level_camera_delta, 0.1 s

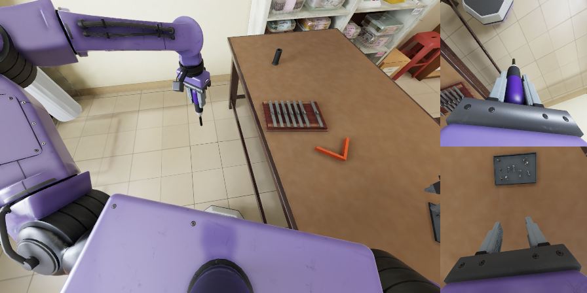R 702 507 80, 33 94 -10, -30 0 -96, 50. L -83 405 413, -1 100 0, -85 -1 52, 31. Base. Camera 646, 0 88 48, 100 0 0

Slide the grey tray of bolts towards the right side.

R500500498500500500500 L501499499500501500490 B500500444
